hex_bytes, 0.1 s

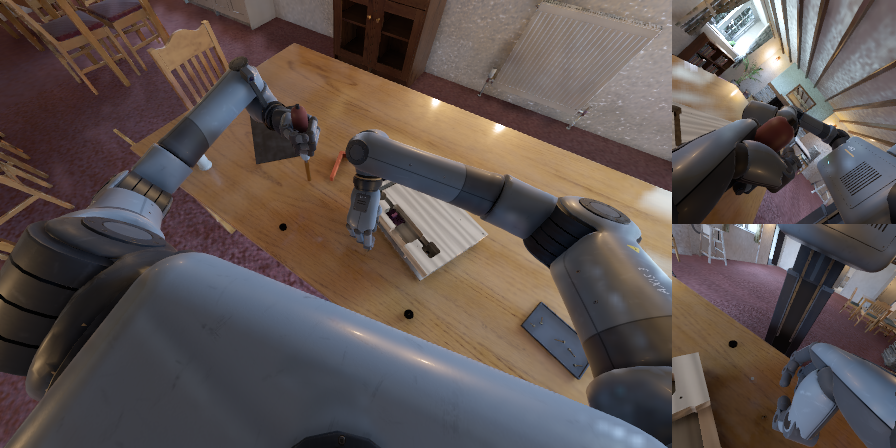R 92 539 250, 23 97 -8, -42 3 -91, 4, tips 18 32 107, 25 61 109, 6 44 75, -13 41 66. L -71 340 345, 7 -1 -100, -100 1 -7, 0, tips 38 -58 105, 24 -37 71, 6 -35 70, -12 -31 65. Base. Head 21 62. Camera 648, 0 88 47, 100 0 0

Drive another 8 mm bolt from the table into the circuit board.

7CC80B8B48047ED7E8F72800800800800800800800800800800800800800800800800800800FFF800800800800800800800800800800800800800800800800800
